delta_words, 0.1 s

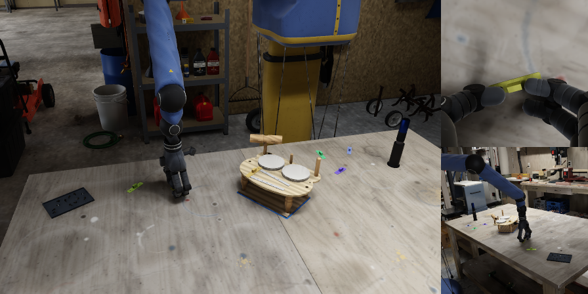R -162 784 1050, 0 100 0, 49 0 -87, 23, tips 0 -23 159, 15 22 160, -15 22 160. Base. Camera 793, 0 50 87, 100 0 0

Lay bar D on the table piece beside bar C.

R down 2t500500500i500499500m500499500 B500500500
